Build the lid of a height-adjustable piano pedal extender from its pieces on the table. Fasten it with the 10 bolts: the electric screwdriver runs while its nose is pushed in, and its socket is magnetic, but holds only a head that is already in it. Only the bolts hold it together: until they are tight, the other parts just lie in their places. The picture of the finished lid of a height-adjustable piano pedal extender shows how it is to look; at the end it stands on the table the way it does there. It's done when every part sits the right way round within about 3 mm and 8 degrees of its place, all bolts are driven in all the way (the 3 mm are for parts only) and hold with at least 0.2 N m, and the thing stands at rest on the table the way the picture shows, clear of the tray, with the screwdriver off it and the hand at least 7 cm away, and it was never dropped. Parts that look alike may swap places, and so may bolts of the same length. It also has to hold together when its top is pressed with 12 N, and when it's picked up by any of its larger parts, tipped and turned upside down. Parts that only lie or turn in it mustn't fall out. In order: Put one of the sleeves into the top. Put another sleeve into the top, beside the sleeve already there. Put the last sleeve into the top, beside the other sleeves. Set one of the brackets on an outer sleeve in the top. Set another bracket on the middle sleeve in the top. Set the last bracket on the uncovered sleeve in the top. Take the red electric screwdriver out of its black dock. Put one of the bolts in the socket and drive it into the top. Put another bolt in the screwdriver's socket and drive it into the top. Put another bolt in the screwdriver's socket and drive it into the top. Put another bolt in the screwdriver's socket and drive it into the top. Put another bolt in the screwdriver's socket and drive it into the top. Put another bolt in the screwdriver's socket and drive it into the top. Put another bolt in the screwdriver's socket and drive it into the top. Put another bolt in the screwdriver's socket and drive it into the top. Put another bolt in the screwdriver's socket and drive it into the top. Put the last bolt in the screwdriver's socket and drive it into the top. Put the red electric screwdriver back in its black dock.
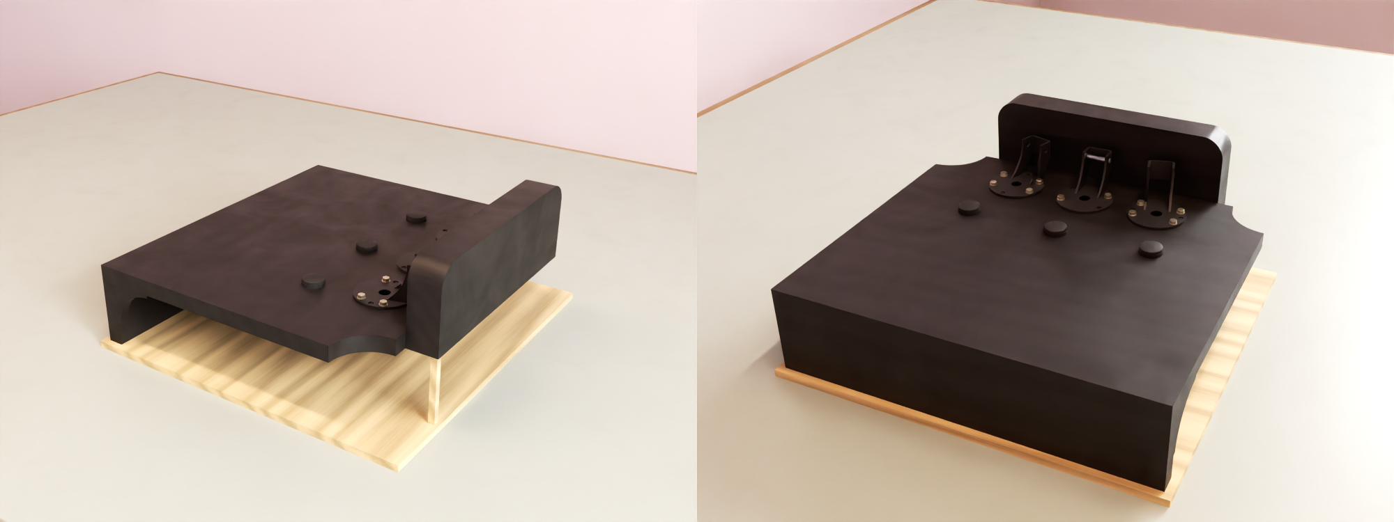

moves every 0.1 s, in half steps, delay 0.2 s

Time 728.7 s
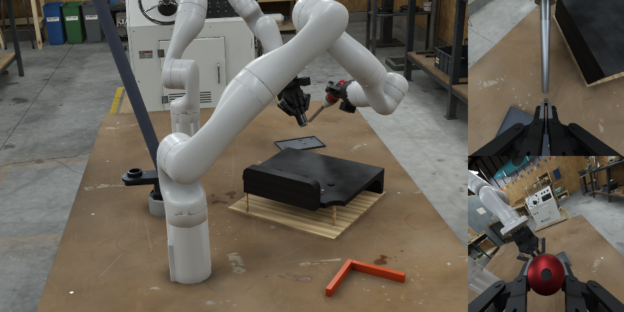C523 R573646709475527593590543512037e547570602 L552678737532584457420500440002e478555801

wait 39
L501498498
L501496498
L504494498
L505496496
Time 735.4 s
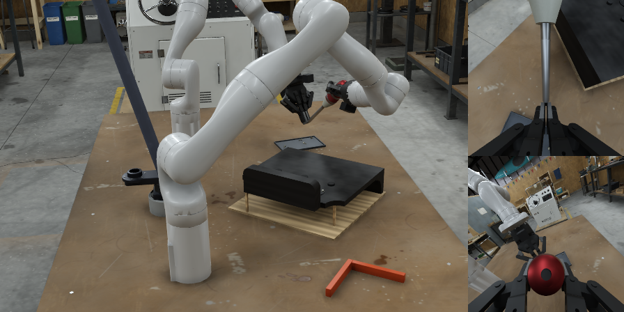C523 R574646709474526593589543513037e548571602 L553675735531585457420499441002e479554800

hold
hold
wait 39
L500500500500500500514
L500500500500500500504
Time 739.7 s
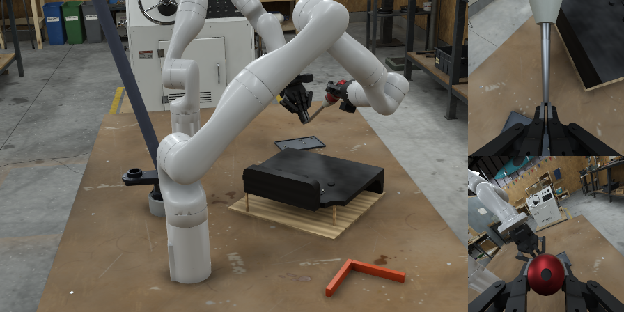C523 R573646709474526593589543513037e547570602 L553675735532584457420500440002e478553799

hold
hold
hold
hold
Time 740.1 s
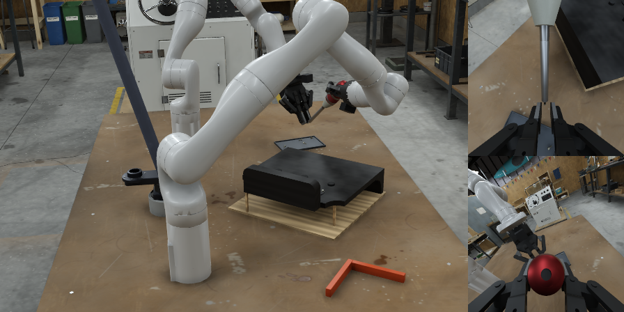C523 R574646709475527593590543512037e547570602 L553674735532584457420500440009e478553799

R501496498 L500502500
R504490493 L498506503500502500500
R505482482499498497500 L494510506503506499500
R505470466495496493500 L494514510506510497500
R499462449491494488500 L494514510510516494500
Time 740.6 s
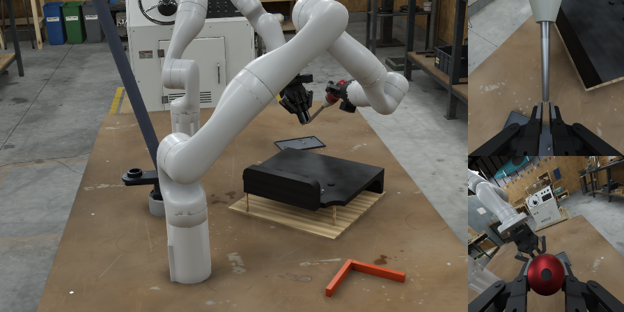C523 R574645709474527593590543512037e547570602 L553675735532584457420500440010e479554800

R488456433488490481500e452440475 L496510511514524492500
R471458421484488479500 L496508511515530490500
R457460418485486478500 L499506511517532491500
R446464416485484478500 L499506511517532491500
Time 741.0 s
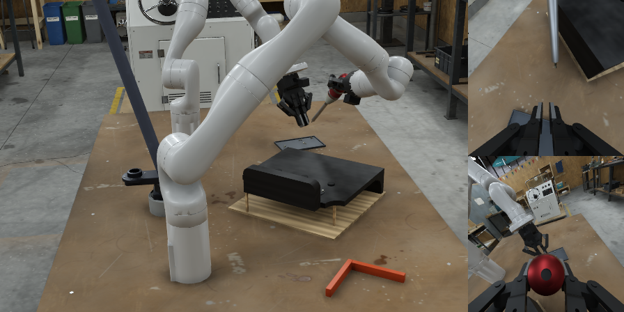C523 R573638698473535590592535514037e541561597 L552678737530586459413507451010e479555800

R444470417482482478500 L500506509517532491500
R437472420482482478500 L501508510517532491500
R436474422482482478500 L501508510517532491500
R433476423483480481500 L501506510517532491500
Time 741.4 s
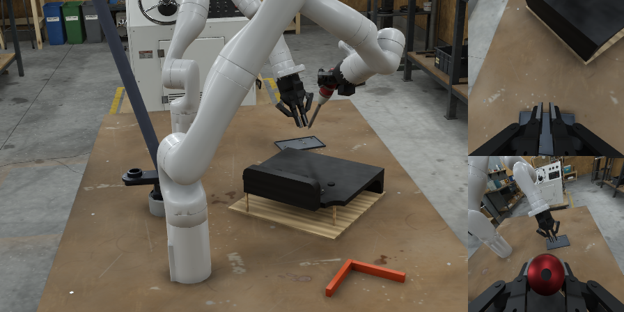C523 R563631681471550582595522521037e526547590 L552679740527588462405518474010e480556801

R433482420483480481500 L501504510516532493500
R434490418483480481500 L501504510516534493500
R436496418483478481500 L503506511516534493500
R438504419482478483500 L503506511516534493500
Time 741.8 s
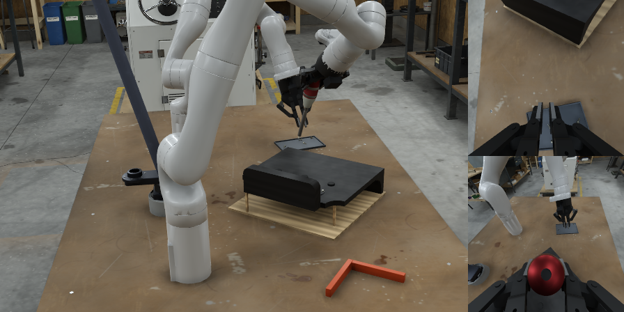C523 R549626664470564571595510531037e509537583 L552681742525591467404526501010e483556801

R442512423484478484500 L503506511515534495500
R448524434485480487500 L502506508513534494500
R458538448485482489500 L504504509513534494500
R470546467491486492500 L503504511515534495500
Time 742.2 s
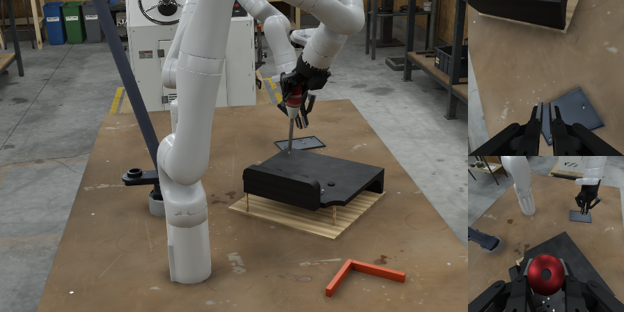C523 R536626647470575558590502544037e494531577 L552682744522593471409530528010e485558803

R485544482496492495500 L504504509514534496500e515516511
R496536491497496498500 L502506508514534496500
R500524496 L502506508514534496500
R499512497 L503506506512536495500
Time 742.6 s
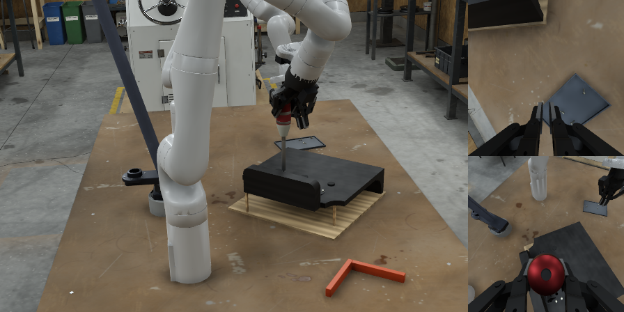C523 R529635639469581550585500552037e490530576 L553683746518595475421530553010e487561805

R498506499 L504506509511536497500
L503506511513534498500
L504506509513534498500
L505504507511536497500
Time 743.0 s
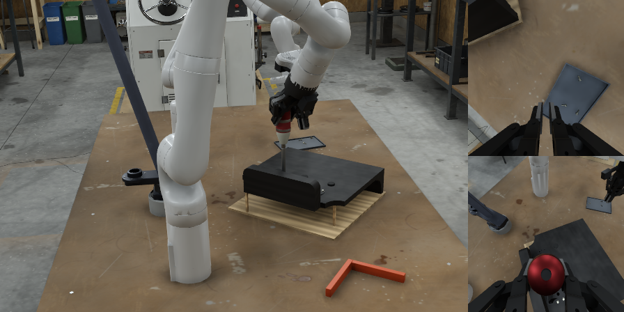C523 R529639639469582549585500553037e492531576 L554684748515596479439526575010e490565807

L505504507510536499500
L504506509510536499500
L504508509510536499500
R501498498 L505508507512536500500
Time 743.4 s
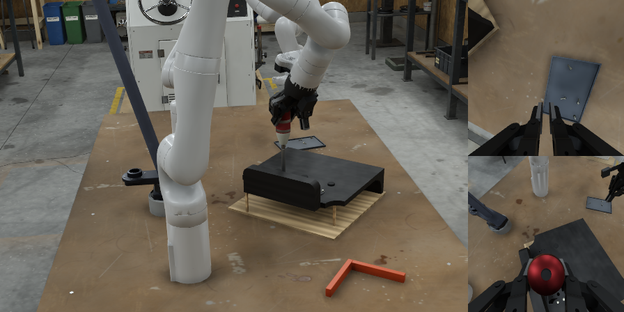C523 R529639639469582549585500553037e492531576 L555685750512598483461520590010e494568808

L505508507512536500500
L504506509510536499500
L506506510509536500500
L505508507509536500500
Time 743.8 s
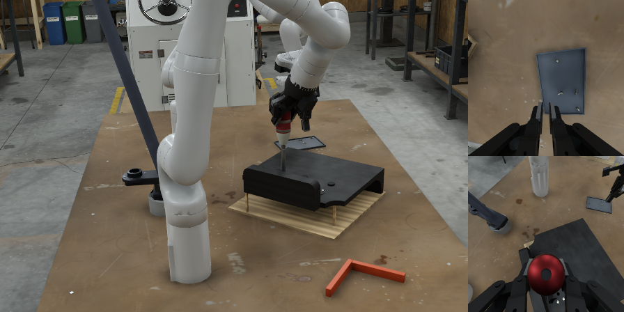C523 R529639638469582549585500553037e492531576 L556687752509599488487513598010e498571809

L502510508508536502500
L501510510508536502500
L502510508508536502500
L503510506508536502500
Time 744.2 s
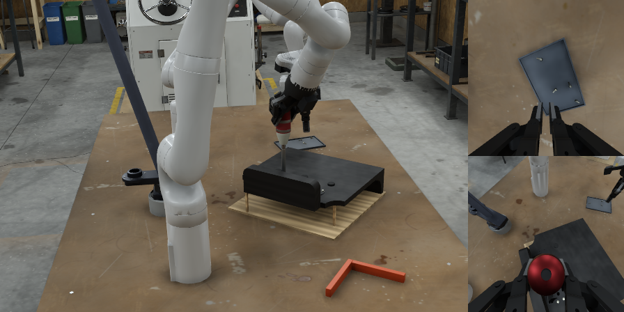C523 R529639638469582549585500553037e492531576 L557688754505600492515507599010e501575810

L501510505508536502500e523520499
L501512503508534502500
L502514504508532502500
L501516503505526503500
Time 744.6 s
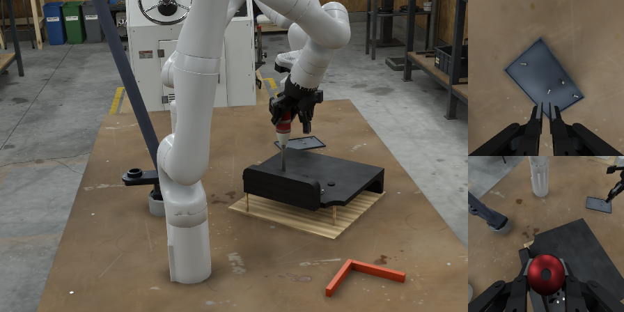C523 R529639638469582549585500553037e492531576 L557691755502600496541503591010e506579811

L500520500503518502500
L500520500502510501500
L497516501
L499512502
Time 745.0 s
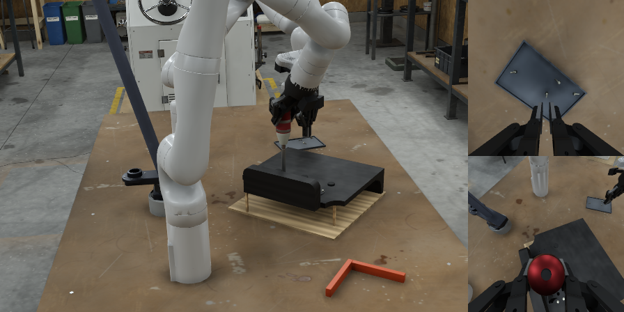C523 R529639638469582549585500553037e492531576 L557694756500600500558500582010e510582810

L500508500
hold
hold
hold
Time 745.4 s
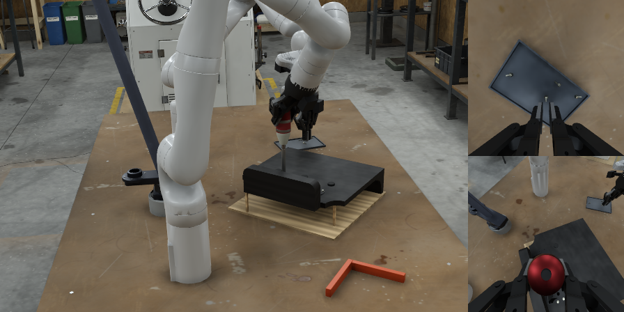C523 R529639638469582549585500553037e492531576 L557697756500600500559500581010e511584811

hold
hold
hold
hold
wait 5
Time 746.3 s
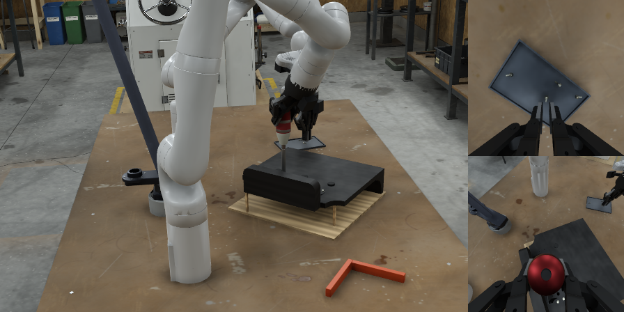C523 R529639638469582549585500553037e492531576 L557697756500600500559500581010e511584810

hold
hold
hold
hold
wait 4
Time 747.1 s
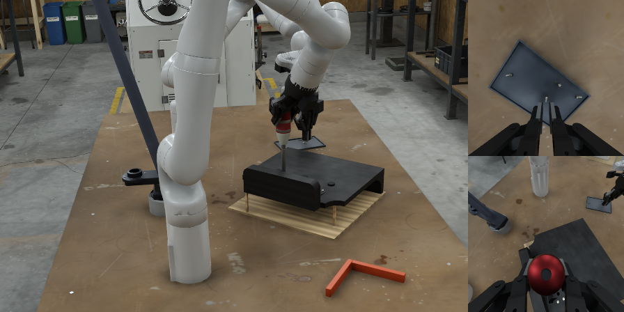C523 R529639638469582549585500553037e492531576 L557697756500600500559500581010e511584810

hold
hold
hold
hold
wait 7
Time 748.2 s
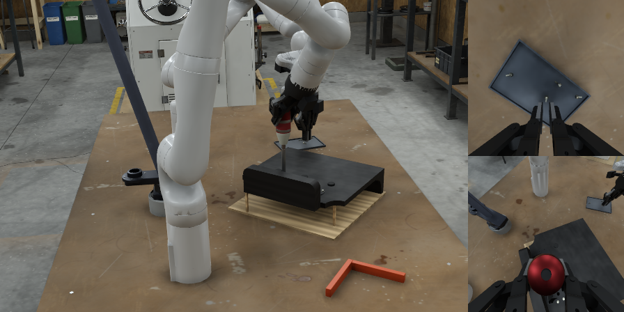C523 R529639638469582549585500553037e492531576 L557697756500600500559500581010e511584810

hold
hold
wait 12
R501500498
R502502497
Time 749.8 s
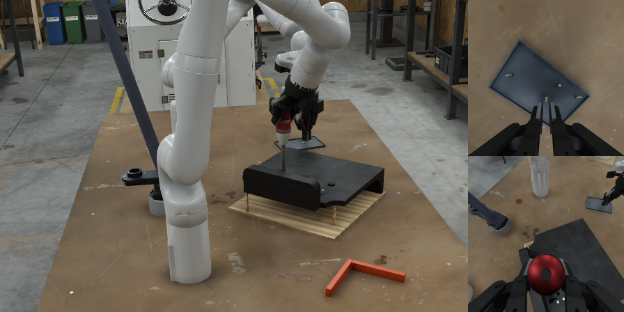C523 R529639638469582549585500553037e492531576 L557697756500600500559500581010e511584810

R502502497
R502502497
R505502496
R505504496
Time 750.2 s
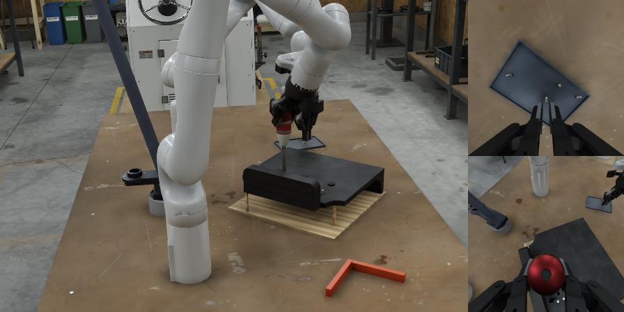C523 R529640638469582549585500553037e492531576 L557697756500600500559500581010e511584810

hold
R498502499
R498502499
R500502500
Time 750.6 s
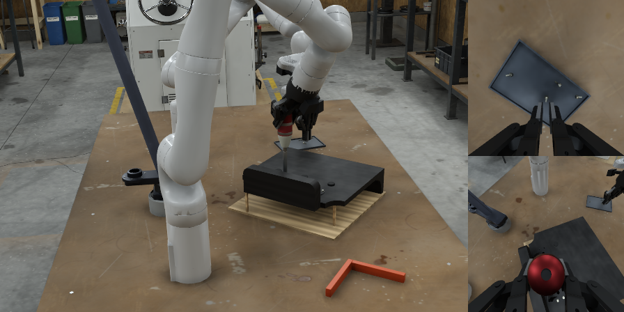C523 R530641637469582549585500553037e493531577 L557697756500600500559500581010e511584810

R500502500
R500502500
R500502500
R500502500
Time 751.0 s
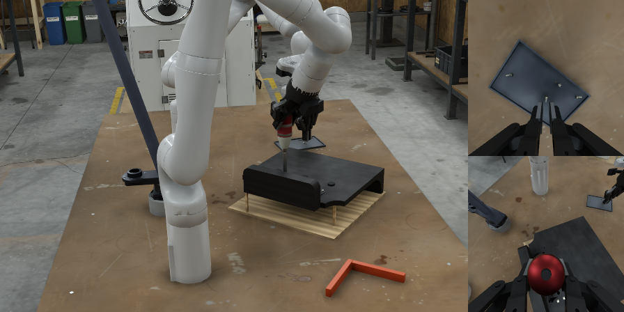C523 R530642637469582549585500553037e494531577 L557697756500600500559500581010e511584810

R499502497
hold
hold
hold
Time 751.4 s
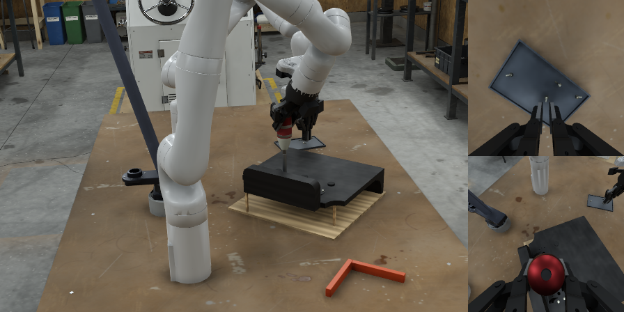C523 R529643637469582549585500553037e494531577 L557697756500600500559500581010e511584810

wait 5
R500500500
hold
R499504502
R500506500
R500506500
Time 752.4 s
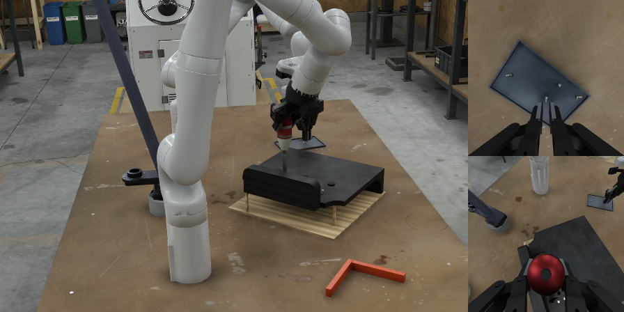C523 R530643637469582549585500553037e494531577 L557697756500600500559500581010e511584810

R500508500
R500508500
R500508500
hold
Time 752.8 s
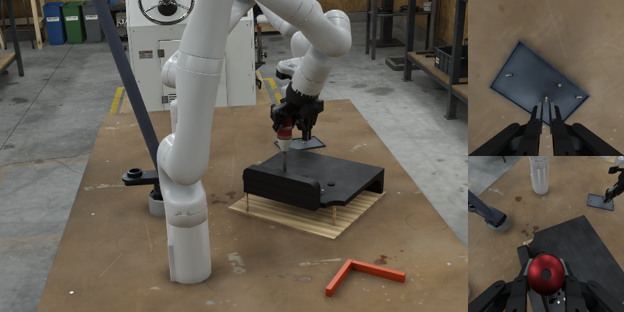C523 R530643637469582549585501553037e495532577 L557697756500600500559500581010e511584810

R501508498
hold
hold
hold
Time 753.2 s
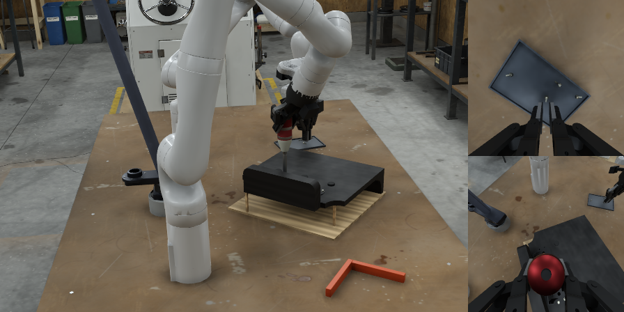C523 R530644637469582549585501553037e495532577 L557697756500600500559500581010e511584810

hold
R498508499
hold
hold
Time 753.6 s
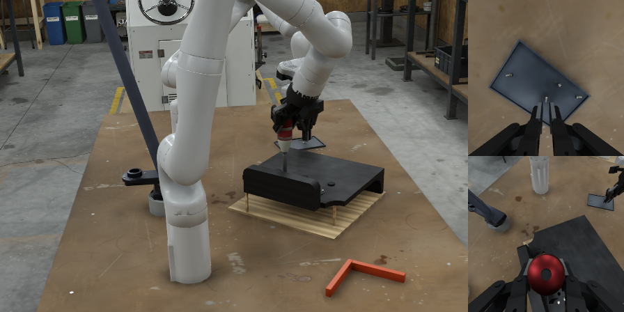C523 R530644637469581549585501553037e495532577 L557697756500600500559500581010e511584810

hold
R500508500
hold
hold
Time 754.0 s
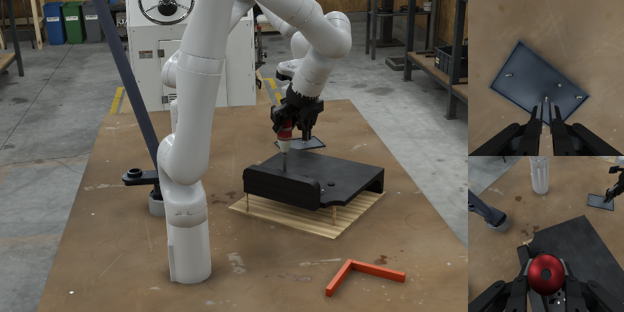C523 R530644637469582549585500553037e495532577 L557697756500600500559500581010e511584810

hold
hold
R498508499
hold
